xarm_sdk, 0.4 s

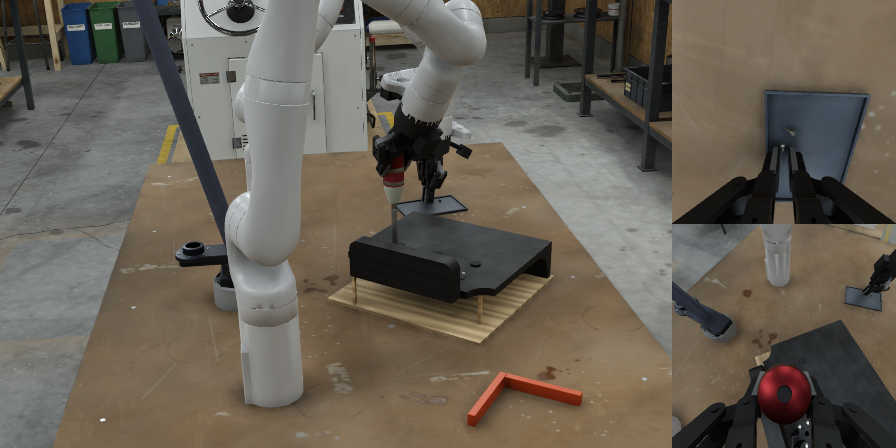R 293 -57 277, -27 50 -82, 88 47 0, 37. L 431 429 29, -12 -3 -99, 25 -97 0, 10. Camera 100 -1606 814, 5 92 -38, 100 -7 -4
right.set_servo_cartesian([293.2, -57.2, 277.3, -179.8, -34.8, 118.1])
right.set_gripper_position(370)
left.set_servo_cartesian([431.4, 429.1, 29.3, 179.9, 6.9, 14.5])
left.set_gripper_position(95)

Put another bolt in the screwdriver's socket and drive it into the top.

right.set_servo_cartesian([293.3, -57.4, 278.0, -179.8, -34.8, 118.1])
right.set_gripper_position(274)
left.set_servo_cartesian([431.2, 430.0, 28.4, 180.0, 6.9, 14.6])
left.set_gripper_position(7)
